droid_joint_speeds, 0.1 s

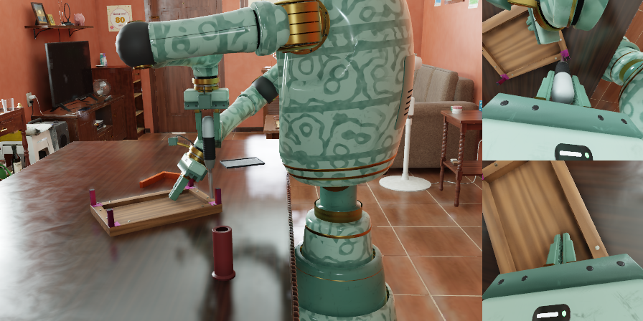R joints 57 12 -97 84 37 -56 -110, 463 64 26, 45 38 -81, 64 -77 -1, 4. L joints 90 34 -98 129 110 -100 55, 327 98 217, 1 -2 -100, -95 -30 0, 32. Torso joints 370. Base. Camera -227 1250 483, 36 -90 -26, -93 -37 -3

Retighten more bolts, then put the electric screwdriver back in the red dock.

[0.00, 0.00, 0.00, 0.00, 0.00, 0.00, 0.00, 0.94, 0.00, 0.00, 0.00, 0.00, 0.00, 0.00, 0.00, 0.79, 0.000, 0.000, 0.000, 0.00]
